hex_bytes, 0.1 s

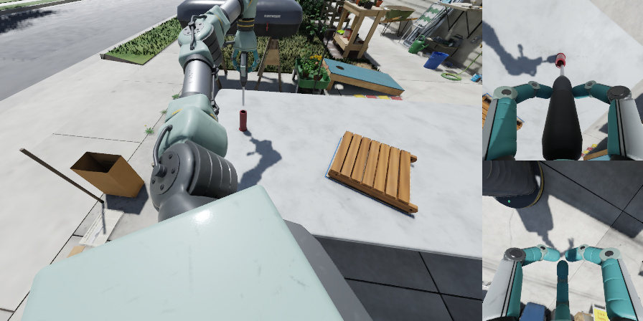R 513 322 -211, 0 100 0, 98 0 -21, 10, tips 0 -13 133, 11 6 133, -11 6 133. L 14 295 729, -1 100 1, -79 -1 61, 27, tips 0 23 133, 20 -13 133, -16 -8 132. Base. Head 67 50. Camera 1355, 0 77 63, 100 0 0

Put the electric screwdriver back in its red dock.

7FE806803800800800EDE8008008008008008008008008007FA7FF811800800800E8B800800800800800800800800800800800800800800
